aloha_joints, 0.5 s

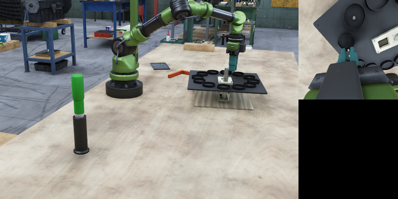R joints 16 54 66 81 -76 91 36, 462 180 116, 0 0 -100, -20 -98 0, 15. Camera 563 -1418 504, -28 90 -33, 95 30 1
[0.280, 0.943, 1.146, 1.406, -1.329, 1.591, 0.628, 0.15]

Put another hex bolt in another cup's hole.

[0.282, 0.953, 1.141, 1.417, -1.330, 1.571, 0.642, 0.14]
